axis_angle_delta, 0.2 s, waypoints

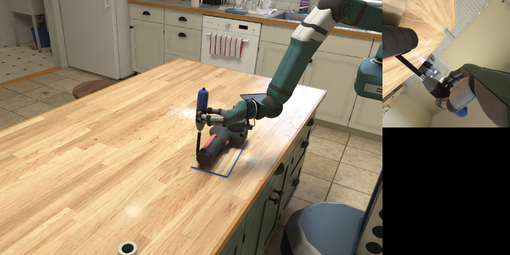R 530 555 194, 96 27 1, -27 96 3, 26, tips 15 24 124, 24 65 125, 7 65 125. Base. Camera 78 1395 653, 45 -76 -47, -85 -52 4

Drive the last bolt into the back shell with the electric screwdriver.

position: 0.0 0.0 -0.5; rotation: -0.79 0.56 -0.26 0.4; gripper: 1.1; thumb: 0.4 3.2 -1.2; index: -0.2 -1.7 -0.6; middle: -0.1 -1.5 -0.6
